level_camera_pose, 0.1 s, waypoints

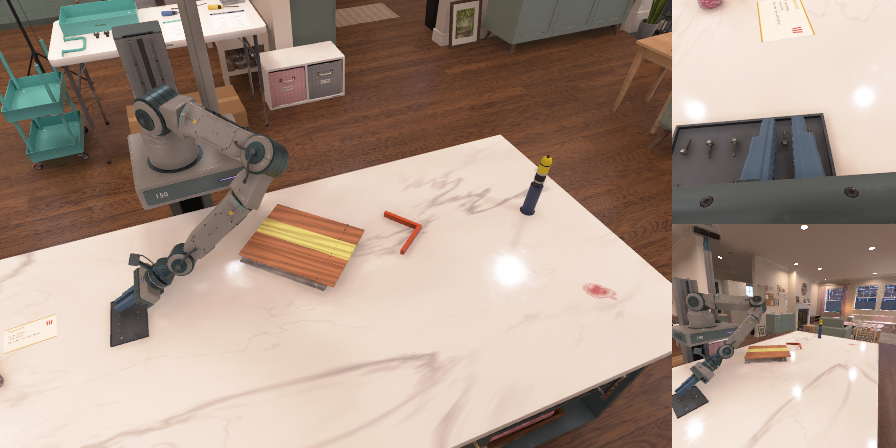R -600 1015 722, -82 50 -28, -32 0 95, 12. Base. Camera 1047, -1 70 71, 100 1 0
R350754431418550472468500595012 B500500500

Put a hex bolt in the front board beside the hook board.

R350756430418550474469500595012
